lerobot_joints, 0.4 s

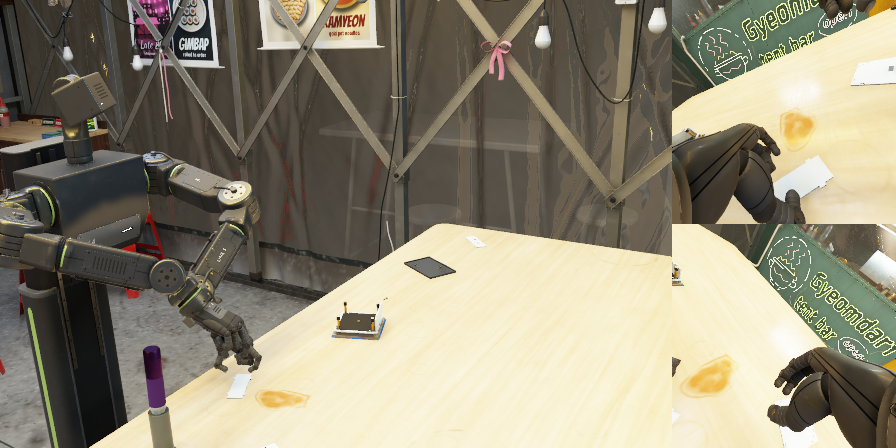R joints 99 36 -115 80 -98 33 -147, 661 -151 161, 5 7 -100, 93 36 7, 20, tips 12 23 104, 20 55 105, 5 55 105, -8 34 56, -18 33 50. L joints 83 5 -115 81 45 -69 130, 567 -48 36, 11 -23 -97, -88 -48 1, 30, tips 12 -10 91, 13 -68 91, 5 -37 62, -8 -34 55, -18 -33 49. Torso joints 684. Base. Camera 1573 -1066 837, -55 78 -31, 82 56 -5
{"right_j1.pos": 99.4, "right_j2.pos": 35.8, "right_j3.pos": -115.3, "right_j4.pos": 79.7, "right_j5.pos": -97.6, "right_j6.pos": 33.4, "right_j7.pos": -147.4, "right_grip.pos": 24, "right_thumb_x.pos": 12.2, "right_thumb_y.pos": 23.1, "right_thumb_z.pos": 104.3, "right_index_x.pos": 20.4, "right_index_y.pos": 55.3, "right_index_z.pos": 104.9, "right_middle_x.pos": 4.8, "right_middle_y.pos": 55.3, "right_middle_z.pos": 105.1, "right_ring_x.pos": -8.0, "right_ring_y.pos": 34.0, "right_ring_z.pos": 55.9, "right_little_x.pos": -18.2, "right_little_y.pos": 32.9, "right_little_z.pos": 49.6, "left_j1.pos": 83.3, "left_j2.pos": 4.5, "left_j3.pos": -114.9, "left_j4.pos": 81.2, "left_j5.pos": 44.8, "left_j6.pos": -69.2, "left_j7.pos": 130.2, "left_grip.pos": 37, "left_thumb_x.pos": 12.4, "left_thumb_y.pos": -10.2, "left_thumb_z.pos": 90.6, "left_index_x.pos": 13.0, "left_index_y.pos": -68.4, "left_index_z.pos": 91.0, "left_middle_x.pos": 5.2, "left_middle_y.pos": -36.8, "left_middle_z.pos": 62.4, "left_ring_x.pos": -7.9, "left_ring_y.pos": -34.0, "left_ring_z.pos": 55.4, "left_little_x.pos": -18.2, "left_little_y.pos": -32.8, "left_little_z.pos": 49.4, "t1.pos": 683.6, "forward.pos": 0.0, "left.pos": 0.0, "turn_left.pos": 0.0}

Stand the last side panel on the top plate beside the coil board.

{"right_j1.pos": 99.7, "right_j2.pos": 35.8, "right_j3.pos": -115.2, "right_j4.pos": 79.9, "right_j5.pos": -97.6, "right_j6.pos": 33.7, "right_j7.pos": -147.3, "right_grip.pos": 24, "right_thumb_x.pos": 12.2, "right_thumb_y.pos": 22.8, "right_thumb_z.pos": 104.2, "right_index_x.pos": 20.4, "right_index_y.pos": 55.4, "right_index_z.pos": 104.9, "right_middle_x.pos": 4.7, "right_middle_y.pos": 54.9, "right_middle_z.pos": 105.1, "right_ring_x.pos": -8.0, "right_ring_y.pos": 34.0, "right_ring_z.pos": 56.0, "right_little_x.pos": -18.1, "right_little_y.pos": 32.9, "right_little_z.pos": 49.7, "left_j1.pos": 80.4, "left_j2.pos": 3.1, "left_j3.pos": -117.2, "left_j4.pos": 77.6, "left_j5.pos": 42.7, "left_j6.pos": -66.2, "left_j7.pos": 131.9, "left_grip.pos": 37, "left_thumb_x.pos": 12.3, "left_thumb_y.pos": -10.6, "left_thumb_z.pos": 90.3, "left_index_x.pos": 12.6, "left_index_y.pos": -68.0, "left_index_z.pos": 91.0, "left_middle_x.pos": 5.3, "left_middle_y.pos": -36.9, "left_middle_z.pos": 62.2, "left_ring_x.pos": -7.9, "left_ring_y.pos": -34.0, "left_ring_z.pos": 55.5, "left_little_x.pos": -18.1, "left_little_y.pos": -32.8, "left_little_z.pos": 49.5, "t1.pos": 681.5, "forward.pos": 0.0, "left.pos": -0.1, "turn_left.pos": 0.0}
